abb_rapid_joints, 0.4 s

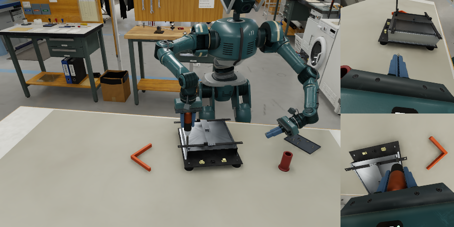R joints 97 46 -104 64 -81 84 17, 570 -364 215, 0 1 -100, 0 -100 -1, 34. L joints 56 27 -70 58 129 -58 83, 550 37 100, 0 -89 -45, -99 6 -12, 2. Torso joints 413. Base. Camera 1438 -528 822, -84 9 -53, 11 99 -2
T_ROB_R: MoveAbsJ [96.8,45.5,-103.8,64.0,-81.3,84.1,17.4], vmax, fine, tool0;
T_ROB_R: g_MoveTo 34.3;
T_ROB_L: MoveAbsJ [55.6,26.5,-70.2,58.4,128.5,-57.6,83.1], vmax, fine, tool0;
T_ROB_L: g_MoveTo 1.8;
Set_torso [413.2];
Set_base [0.0,0.0,0.0];

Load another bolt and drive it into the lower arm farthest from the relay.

T_ROB_R: MoveAbsJ [96.5,45.3,-104.0,63.6,-81.2,84.2,17.2], vmax, fine, tool0;
T_ROB_R: g_MoveTo 0.0;
T_ROB_L: MoveAbsJ [56.6,23.7,-71.9,56.3,132.4,-56.1,89.0], vmax, fine, tool0;
T_ROB_L: g_MoveTo 0.3;
Set_torso [412.0];
